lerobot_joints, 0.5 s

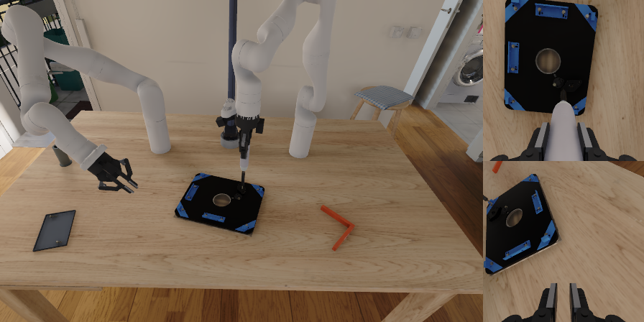R joints -65 52 -61 110 8 46 58, 444 -326 134, 5 63 -78, 77 -52 -37, 13. L joints 41 17 -1 99 0 64 58, 363 58 240, 0 -1 -100, -99 16 0, 30. Camera 1072 28 783, -77 2 -64, 0 100 4
{"right_j1.pos": -65.0, "right_j2.pos": 52.3, "right_j3.pos": -61.2, "right_j4.pos": 110.2, "right_j5.pos": 7.7, "right_j6.pos": 45.8, "right_j7.pos": 57.6, "right_grip.pos": 15, "left_j1.pos": 40.8, "left_j2.pos": 17.3, "left_j3.pos": -0.6, "left_j4.pos": 99.0, "left_j5.pos": -0.4, "left_j6.pos": 63.6, "left_j7.pos": 58.1, "left_grip.pos": 35}

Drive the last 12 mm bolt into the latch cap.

{"right_j1.pos": -58.9, "right_j2.pos": 47.4, "right_j3.pos": -51.5, "right_j4.pos": 105.0, "right_j5.pos": 4.0, "right_j6.pos": 48.6, "right_j7.pos": 41.9, "right_grip.pos": 11, "left_j1.pos": 40.8, "left_j2.pos": 18.4, "left_j3.pos": -0.6, "left_j4.pos": 100.9, "left_j5.pos": 0.0, "left_j6.pos": 60.7, "left_j7.pos": 57.8, "left_grip.pos": 0}
